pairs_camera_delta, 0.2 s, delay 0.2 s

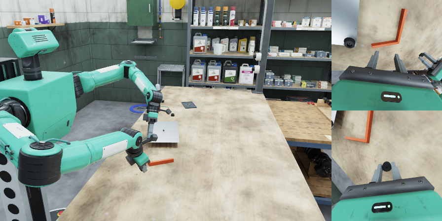R -103 247 1147, 15 68 71, 63 49 -60, 27. L -85 133 1384, -12 99 -11, 18 -9 -98, 46. Base. Camera 720, 0 -94 -35

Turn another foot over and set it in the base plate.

R: position x=+6 y=-25 z=-4 rotation rx=+15.5 ry=-0.9 rz=-6.8 grip=-10 | L: position x=+6 y=+1 z=-55 rotation rx=-16.8 ry=-2.4 rz=+3.8 | base forward=+0 left=+0 turn_left=+0.0
